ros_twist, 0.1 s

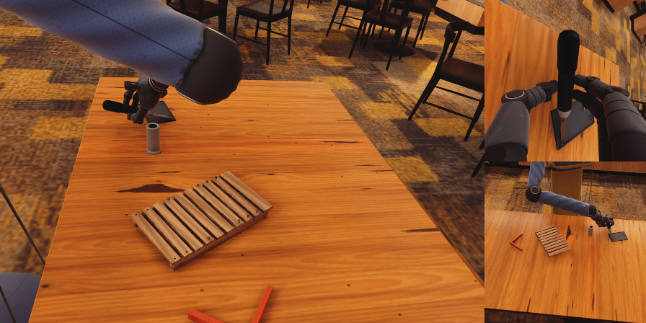R 584 169 65, -28 62 -74, 27 79 56, 23, tips 0 -22 177, 15 23 178, -15 23 178. Base. Camera 274 -962 708, 46 67 -58, 86 -50 10

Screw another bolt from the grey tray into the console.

twist: {linear: {x: -0.030, y: 0.003, z: 0.006}, angular: {x: -0.11, y: 0.03, z: 0.01}}
gripper: {position: 0.008}
thumb: {thumb_x: 0.000, thumb_y: 0.000, thumb_z: 0.000}
index: {index_x: 0.000, index_y: 0.000, index_z: 0.000}
middle: {middle_x: 0.000, middle_y: 0.000, middle_z: 0.000}
cmd_vel: {linear: {x: 0.000, y: 0.000}, angular: {z: 0.00}}
